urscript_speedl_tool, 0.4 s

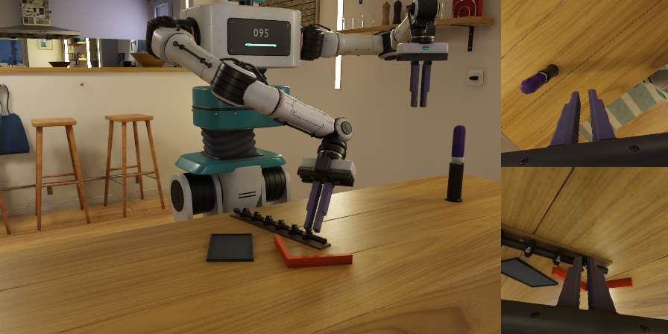R 141 347 1012, -30 76 -58, 88 -3 -48, 10. L 482 92 1345, 0 100 0, -100 0 -2, 15. Base. Camera 379, 0 20 98, 100 0 0

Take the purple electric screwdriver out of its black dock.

speedl(in_tool([-0.027, -0.012, -0.059, -0.06, 0.39, 0.11]), a=5) # right
rq_move(235) # right
speedl(in_tool([0.021, -0.147, 0.026, 0.00, 0.00, -0.21]), a=5) # left
rq_move(140) # left
set_base([0.000, 0.000, 0.000])
